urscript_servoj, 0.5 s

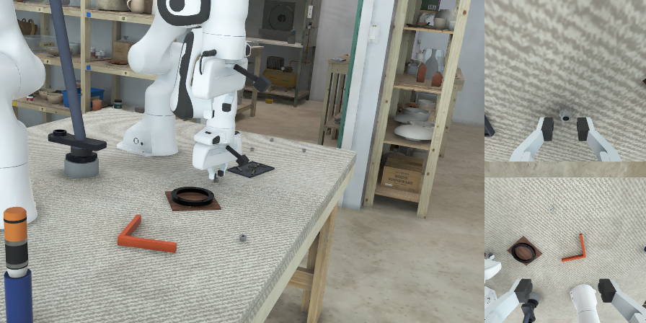R joints 9 -8 6 131 1 58 14, 537 -236 317, 0 0 -100, 0 -100 0, 80. L joints 23 17 4 158 -16 5 27, 377 170 27, 0 0 -100, -26 -96 0, 28. Camera 952 -1217 528, -32 90 -29, 93 36 9
servoj([0.1497, -0.1472, 0.1021, 2.2782, 0.0173, 1.0098, 0.2411]) # right
rq_move(0) # right
servoj([0.4034, 0.3031, 0.0708, 2.7629, -0.2706, 0.0799, 0.4755]) # left
rq_move(165) # left

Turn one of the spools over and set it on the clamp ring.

servoj([0.4263, 0.3316, 0.0470, 2.7558, -0.2811, 0.0547, 0.4851]) # left
